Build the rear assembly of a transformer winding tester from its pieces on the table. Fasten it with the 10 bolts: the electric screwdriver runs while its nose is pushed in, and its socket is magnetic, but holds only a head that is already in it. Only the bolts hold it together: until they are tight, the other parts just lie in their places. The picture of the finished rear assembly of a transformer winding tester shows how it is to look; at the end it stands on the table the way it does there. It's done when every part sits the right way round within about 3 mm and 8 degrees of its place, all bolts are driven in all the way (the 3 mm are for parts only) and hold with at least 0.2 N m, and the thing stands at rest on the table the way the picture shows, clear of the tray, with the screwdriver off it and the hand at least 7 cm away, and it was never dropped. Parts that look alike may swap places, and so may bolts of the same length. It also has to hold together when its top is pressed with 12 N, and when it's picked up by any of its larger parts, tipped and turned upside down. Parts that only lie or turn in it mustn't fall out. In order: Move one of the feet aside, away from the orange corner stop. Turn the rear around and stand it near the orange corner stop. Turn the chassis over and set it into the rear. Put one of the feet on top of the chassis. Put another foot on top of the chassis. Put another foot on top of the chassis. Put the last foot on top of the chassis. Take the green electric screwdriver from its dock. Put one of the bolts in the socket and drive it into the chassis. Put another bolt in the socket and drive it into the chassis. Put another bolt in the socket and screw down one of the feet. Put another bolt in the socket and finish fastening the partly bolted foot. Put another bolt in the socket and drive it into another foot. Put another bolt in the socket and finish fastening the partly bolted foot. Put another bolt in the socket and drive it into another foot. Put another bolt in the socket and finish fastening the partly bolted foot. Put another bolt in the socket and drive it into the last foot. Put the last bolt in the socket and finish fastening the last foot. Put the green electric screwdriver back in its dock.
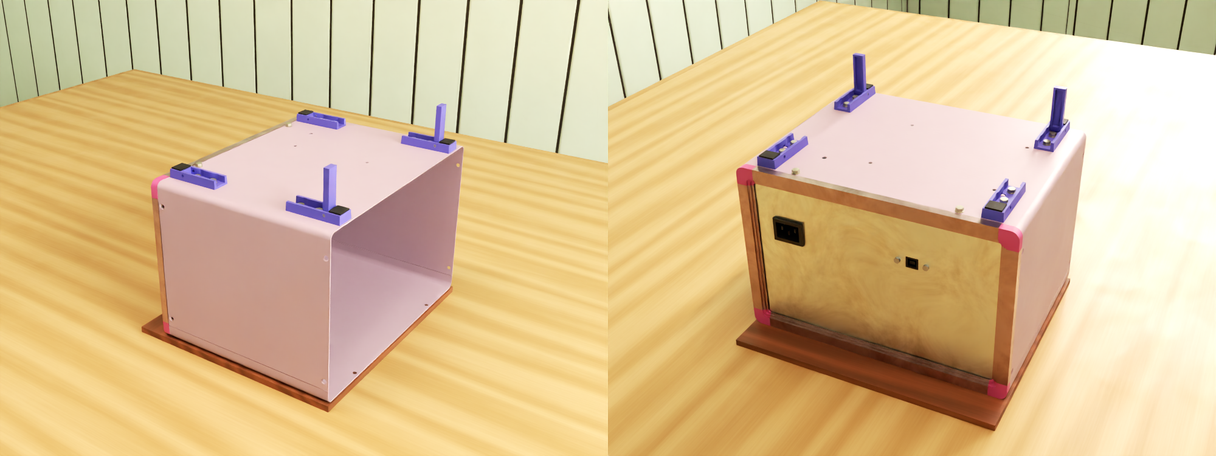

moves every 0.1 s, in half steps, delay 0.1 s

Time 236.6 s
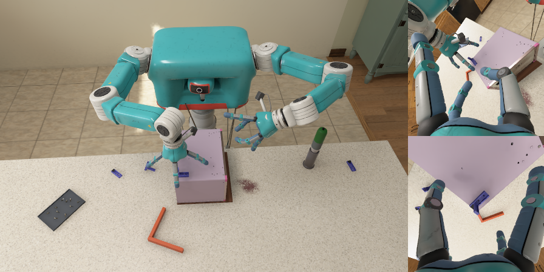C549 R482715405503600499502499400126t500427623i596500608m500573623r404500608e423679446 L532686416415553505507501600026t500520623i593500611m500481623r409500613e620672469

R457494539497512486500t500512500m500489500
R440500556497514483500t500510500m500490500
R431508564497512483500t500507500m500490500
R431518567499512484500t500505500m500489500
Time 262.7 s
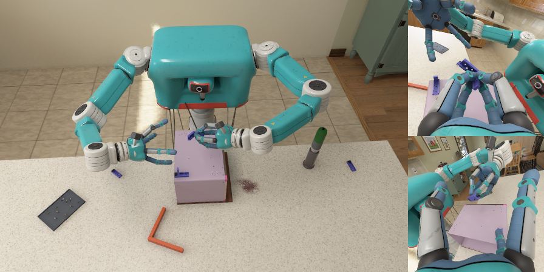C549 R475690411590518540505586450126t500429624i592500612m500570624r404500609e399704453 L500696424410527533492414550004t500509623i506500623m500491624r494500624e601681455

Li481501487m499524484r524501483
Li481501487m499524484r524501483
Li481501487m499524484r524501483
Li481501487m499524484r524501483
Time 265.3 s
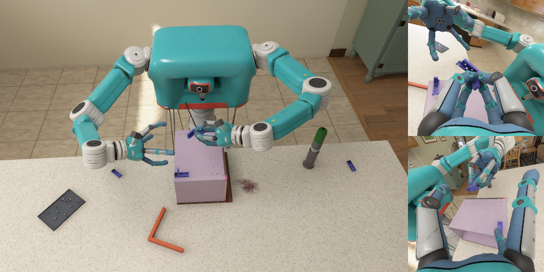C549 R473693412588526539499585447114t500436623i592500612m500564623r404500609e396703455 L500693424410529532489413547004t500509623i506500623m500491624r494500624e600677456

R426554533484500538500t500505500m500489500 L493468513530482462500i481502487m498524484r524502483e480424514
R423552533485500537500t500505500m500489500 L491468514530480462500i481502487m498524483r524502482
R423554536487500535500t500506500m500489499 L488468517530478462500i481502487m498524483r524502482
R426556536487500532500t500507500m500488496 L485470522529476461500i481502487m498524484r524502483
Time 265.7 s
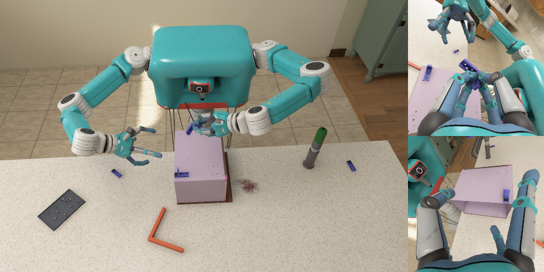C549 R456706419575557533473572436091t500446623i592500612m500550623r404500609e384699463 L499685426416546530459412523004t500509623i506500623m500491624r494500624e596662458

R426554533487498532500t500508500m500488492 L484472524527474462500i481502487m498524484r524502483
R426552533487498532500t500508499m500487489 L484474527526472464500i481502487m498524484r524502483
R427552531488500531500t500508497m500489491 L483476528526470464500i481502487m498524484r524502483
R427556531487500529500t500508495m500489495 L480478531523470464500i481502487m498524484r524502483
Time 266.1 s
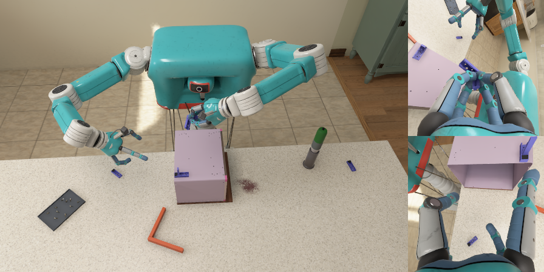C549 R440719426559576527458557430067t500455623i592500612m500535616r404500609e373698473 L496680430426562526434425495004t500509623i506500623m500491623r494500624e590649463

R429560533487500532500t500510492m500491498 L480478531522468465500i481502487m498524484r524502483e453442535
R433562531485500534500t500512491m500494500e467480552 L480482531522466465500i481502487m498524484r524502483
R439566532484500535500t500511493m500496500 L478486529519464465500i481502487m498524484r524502483
R444568529485500537500t500508496 L477492531518462466500i481502487m498524484r524502483
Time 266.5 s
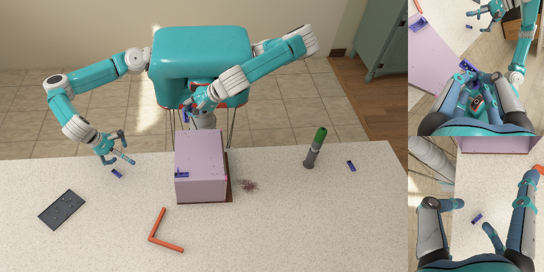C549 R424733432539590518446538425043t500467615i592500612m500524611r404500609e365695484 L491677436439576522422448466004t500509623i506500623m500491623r494500624e580636470

R453570523485502539500t500506499 L480502534516462468500i481502487m498524484r524502483
R462566518482502539500t500505500 L481510532515462466500i481502487m498524484r524502483
R476558512484500535500t500494502m500497499 L480514531513460468500i481502487m498524484r524502483
R490546507488500528500t500502500m500499500 L478518529510458470500i481502487m498524484r524502483
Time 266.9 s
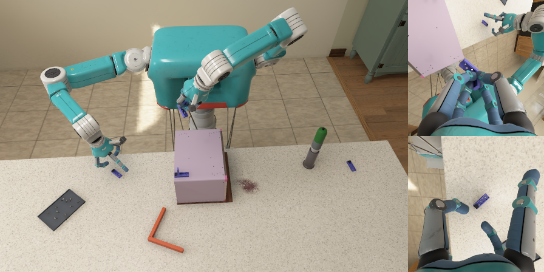C549 R412749437512599506438513422032t500476612i592500612m500522611r404500609e361693491 L487678442454587517426473439004t500509623i506500623m500491623r494500623e569628477

R497536503494500514500m500501500 L481526527508456470500i481502487m498524484r524502483
R497526503m500501500 L484534524508456470500i481502487m498524484r524502483
R497514503t500502499 L485542525505456470500t499483489i481502487m498524484r524502483
L487548524503456472500t499483489i481502487m498524484r524502483e453500515
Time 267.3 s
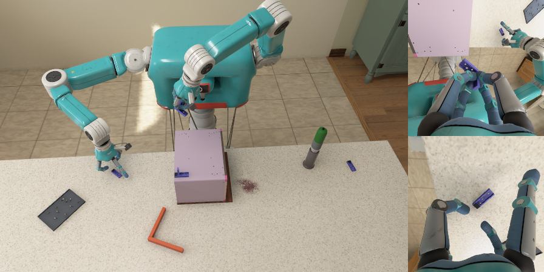C549 R410758437499600501437501422031t500477612i592500612m500522611r404500609e362696491 L483684447470595511445493417004t500509623i506500623m500491623r494500623e557624485

L485558522502454473500t499483489i481502487m498524484r524502483e455508508
L487570518500454475500t499483489i481502487m498524484r524502483e450514503
L488578514496456476500t499483489i481502487m498524484r524502483
L491576508496460479500t499483489i481502487m498524484r524502483e451524498
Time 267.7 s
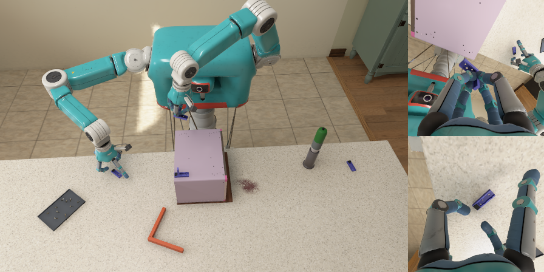C549 R410759437500600501437501422030t500478611i592500612m500522611r404500609e362697491 L481698452487599506476503403004t500509623i506500623m500491623r494500623e547625487

L497568506496466482500t499483489i481502487m498524484r524502483
L499560501496474487500t499483489i481502487m498524484r524502483
L497544503496486493500t499483489i481502487m498524484r524502483
L499530504t499483489i481502487m498524484r524502483
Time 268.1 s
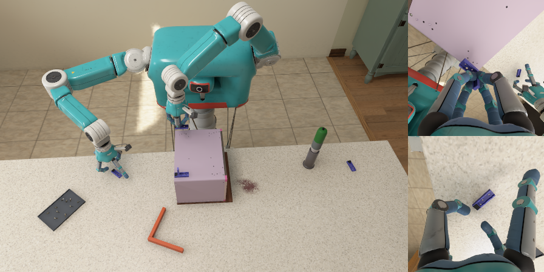C549 R410759437500600501437501422030t500478611i592500612m500522611r404500609e362697491 L480714452500600501501501400004t500509623i506500623m500491623r494500623e536630488

L500514503t499483489i481502487m498524484r524502483
Lt499483489i481503487m498524484r524502483
Lt499483489i481503487m498524484r524502483
Lt499483489i481503487m498524484r524502483
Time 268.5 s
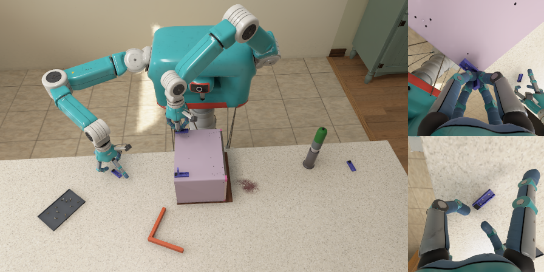C549 R410759437500600501437501422030t500478611i592500612m500522611r404500609e362697491 L480718452501600500503500400004t500509623i506500623m500491623r494500623e534631487

Lt499483489i481503487m498524484r524502483
Lt499483489i481503487m498524484r524502483
Lt499483489i481503487m498524484r524503483
Lt499483489i481503487m498524484r524503483
Lt499483489i481503487m498524484r524503483
Lt499483489i481503487m498524484r524503483
Lt499483489i481503487m498524484r524503483
Lt499483489i482503487m498524484r524503483
Lt499483489i482503487m498524484r524503483
Lt499483489i482503487m498524484r524503483
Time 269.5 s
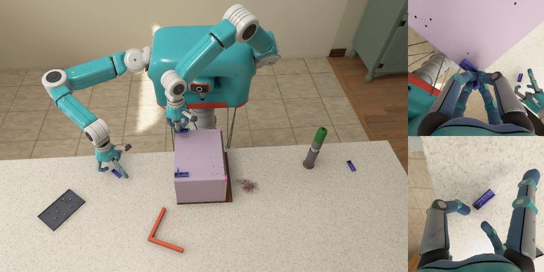C549 R410759437500600501437501422030t500478611i592500612m500522611r404500609e362697491 L480718452501600500503500400004t500509623i506500622m500491623r494500623e534631487

Lt499483489i482503488m498524484r524503483
Li482503488m498524484r524503483
Li482503488m498524484r524503483
Li482503488m498524484r524503483
Li482503488m498524484r524503483
Li482503488m498524484r524503483
Li482503488m498524484r524503483
Li482503488m498524484r524503483
Lt499482489i482503488m498524484r524503483
Lt499482489i482503488m498524484r524503483
Lt499482489i482503488m498524484r524503483
Lt499482489i482503488m498524484r524503483
Lt499482489i482503488m498524484r524503483
Lt499482489i482503488m498524484r524503483
Lt499482489i482503488m498524484r524503483
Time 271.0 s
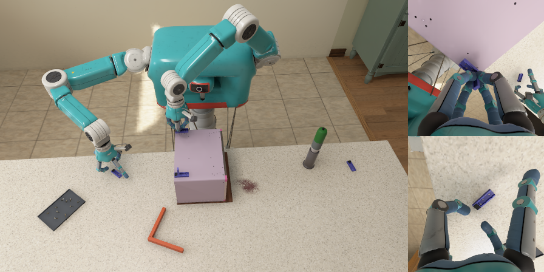C549 R410759437500600501437501422030t500478611i592500612m500522611r404500609e362697491 L480718452501600500503500400004t500508623i506500622m500491623r494500623e534631487

Li482503488m498524485r524503483
L500500500503500500500t499482488i482503488m498524484r524503483
L499506499504500499500t499482488i482503488m498524484r524503483
L499508499504500499500i482503488m498524484r524503483e502514482
L500508500i482503488m498524484r524503483
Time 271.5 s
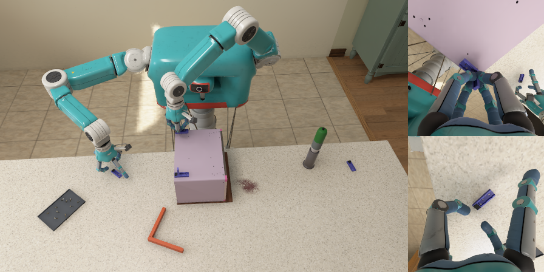C549 R410759437500600501437501422030t500478611i592500612m500522611r404500609e362697491 L480719452501600503503503400004t500508623i506500622m500491624r494500623e534632486

L501506501i482503488m498524484r524503483e507508487
L501504501i482503488m498524484r524503483
Li482503488m498524484r524503483e504504490
Lt499482488i482503488m498524484r524503483
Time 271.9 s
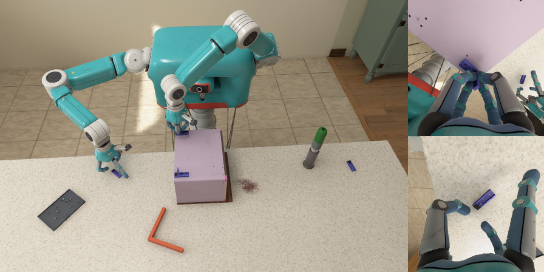C549 R410759437500600501437501422030t500478611i592500612m500522611r404500609e362697491 L480721452501600503503503400004t500508623i506500622m500491624r494500623e535634483

Lt499482488i482503488m498524484r524503483
Lt499482488i482503488m498524484r524503483
Li482503489m498524484r524503483
Li482503489m498524484r524503483
Lt499482488i482503488m498524484r524503483
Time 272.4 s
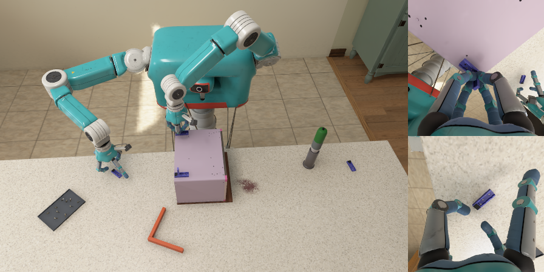C549 R410759437500600501437501422030t500478611i592500612m500522611r404500609e362697491 L480721452501600503503503400004t500508623i506500622m500491624r494500623e536634483

L497498503i482503488m498524484r524503483
Li482503488m498524484r524503483
L499498501i482503488m498524484r524503483
Li482503488m498524484r524503483
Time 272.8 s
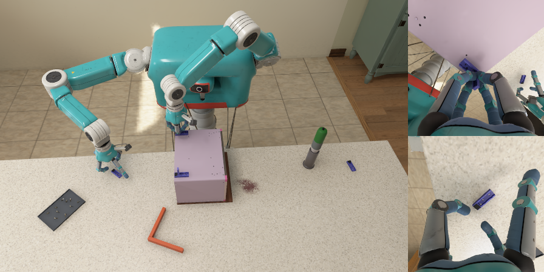C549 R410759437500600501437501422030t500478611i592500612m500522611r404500609e362697491 L479721452501600503503503400004t500508623i506500623m500491624r494500623e535635483

L503498500i482503488m498524484r524503483
L503498503i482503488m498524484r524503483
L501498504t499482488i482503488m498524484r524503483
Lt499482488i482503488m498524484r524503483
L499498504t499482488i482503488m498524484r524503483
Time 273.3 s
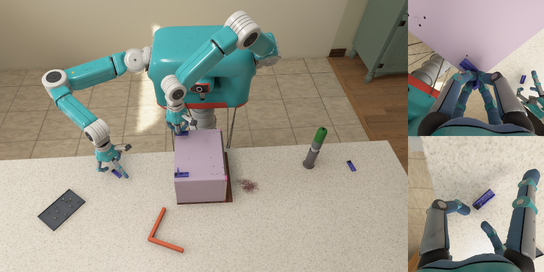C549 R410759437500600501437501422030t500478611i592500612m500522611r404500609e362697491 L480722452501600503503503400004t500508623i506500623m500491624r494500623e536634483

L497498503t499482488i482503488m498524484r524503483
Lt499482488i482503488m498524484r524503483
L497498500t499482488i482503487m498524483r524503483
L501498499t499482488i482503487m498524483r524503483
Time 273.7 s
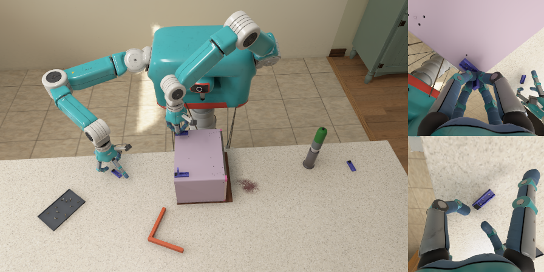C549 R410759437500600501437501422030t500478611i592500612m500522611r404500609e362697491 L479722452501600503503503400004t500508623i506500623m500491624r495500623e535635483

Li482503488m498524484r523503484
Lt499482488i482503488m498524484r524503483
L500498503t499482488i482503488m498524484r524503483
Lt499482488i482503488m498524484r524503483
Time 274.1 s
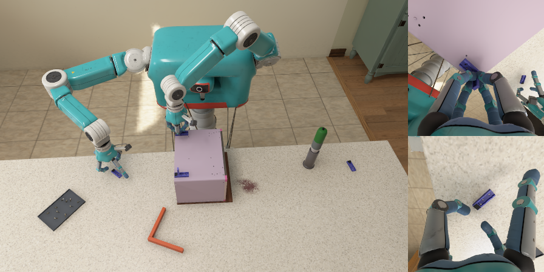C549 R410759437500600501437501422030t500478611i592500612m500522611r404500609e362697491 L479722452501600503503503400004t500508623i506500622m500491624r494500623e536635482

Lt499482488i482503488m498524484r523503483
Lt499482488i482503488m498524484r523503483
Lt499482488i482503488m498524484r523503483
Lt499482488i482503488m498524484r523503483e525518465
Lt499482488i482503488m498524484r523503483
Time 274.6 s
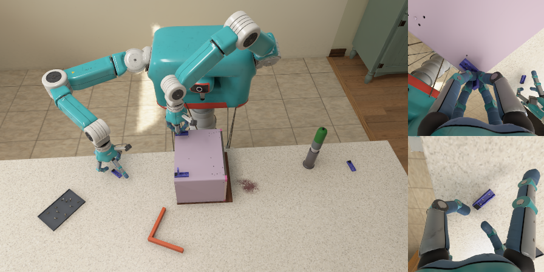C549 R410759437500600501437501422030t500478611i592500612m500522611r404500609e362697491 L479722452501600503503503400004t500508623i506500622m500491624r495500623e536635483

Lt499482488i482503488m498524484r523503484
Lt499482488i482503488m498524484r523503484
Lt499482488i482503488m498524484r523503484
Lt499482488i482503488m498524484r523503484
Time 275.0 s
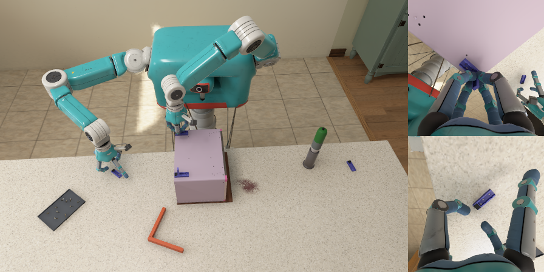C549 R410759437500600501437501422030t500478611i592500612m500522611r404500609e362697491 L479722452501600503503503400004t500508623i506500622m500491624r495500623e539637478

Lt499482488i482503488m498524484r523503483
Li482503488m498524484r523503483
Li482503488m498524484r523503484
Li482503488m498524484r523503484
Li482503488m498524484r523503484
Li482503489m498524484r523503484
Li482503489m498524484r523503484
Li482503488m498524484r523503484
Li482503488m498524484r523503484
Lt500484490i484502490m499521487r520502487
Lt500493496i493501496m499509495r509501495
Lt500501500i501500500m500499500r499500500
Lt500502500i502500500m500498500r498500500
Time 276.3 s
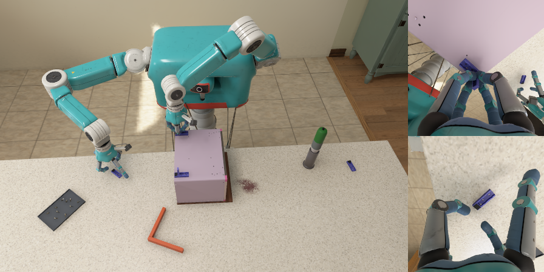C549 R410759437500600501437501422030t500478611i592500612m500522611r404500609e362697491 L479722452501600503503503400005t500509624i506500623m500490624r494500624e539637478

Lt500502500i502500500
hold
Lt500501500i502500500m500498500r498500500
Lt500502500i503500500
Li502500500
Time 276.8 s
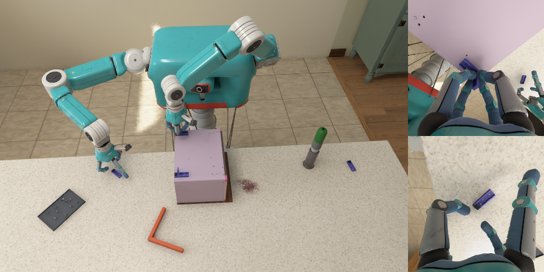C549 R410759437500600501437501422030t500478611i592500612m500522611r404500609e362697491 L479722452501600503503503400010t500512624i509500623m500488624r492500624e539637478

Lt500500499i502500500r496500500
Lt500500499i502500500m500499499
Lt500503499i505500500m500497499r494500499
Lt500503500
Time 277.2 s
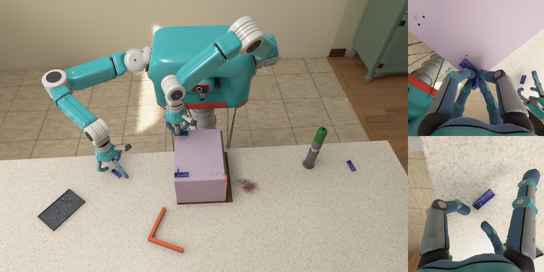C549 R410759437500600501437501422030t500478611i592500612m500522611r404500609e362697491 L479722452501600503503503400012t500512623i511500623m500487624r489500624e539637478

Lm500498500
Lt500503500i504500500m500497500r496500500
L500486500t500511500i511500500m500490500r489500500
L500474500t500511500i511500500m500489500r489500500
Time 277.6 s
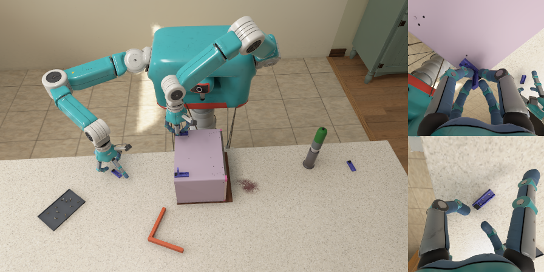C549 R410759437500600501437501422030t500478611i592500612m500522611r404500609e362697491 L479722452501600503503503400018t500516623i516500623m500484623r484500623e539637478

L500466500
L500468503
L500472503
L500476503
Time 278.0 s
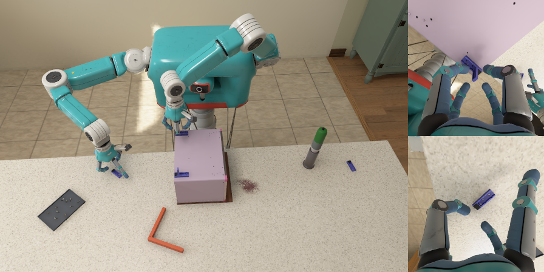C549 R410759437500600501437501422030t500478611i592500612m500522611r404500609e362697491 L479717452501600503503503400039t500526623i526500623m500474623r474500623e540635479

L501484501
L501492501
hold
hold
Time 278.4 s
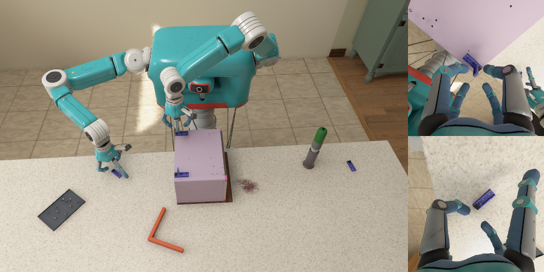C549 R410759437500600501437501422030t500478611i592500612m500522611r404500609e362697491 L479714452501600503503503400040t500527623i527500623m500473623r473500623e541634480

hold
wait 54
R503506497
R506516494
R507522493499500501500
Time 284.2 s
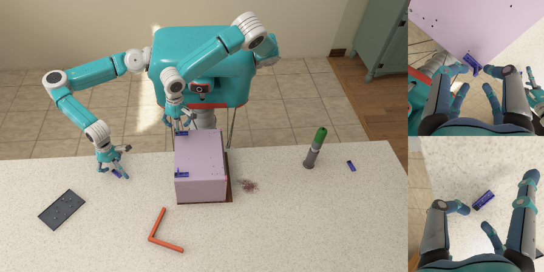C549 R411760437500600501438501422030t500478611i592500612m500522611r404500609e362697490 L479714452501600503503503400040t500527623i527500623m500473623r473500623e541634480

R507524493
R506522497
R503520500
R501514501
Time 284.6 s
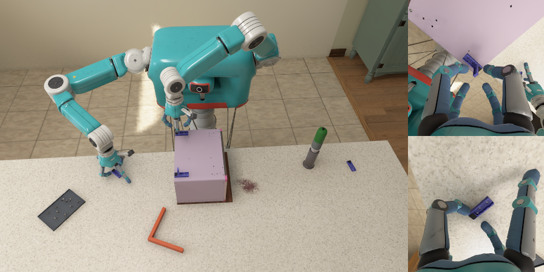C549 R412766436499600501437500422030t500478611i592500612m500522611r404500609e363701488 L479714452501600503503503400040t500527623i527500623m500473623r473500623e541634480

R501510501
hold
hold
hold
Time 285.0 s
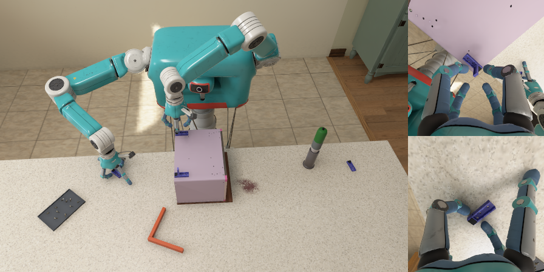C549 R412768436499600501437500422030t500478611i592500612m500522611r404500609e363703488 L479714452501600503503503400040t500527623i527500623m500473623r473500623e541634480

R499498501
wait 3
R501498501
Rt500505500m500495500
hold
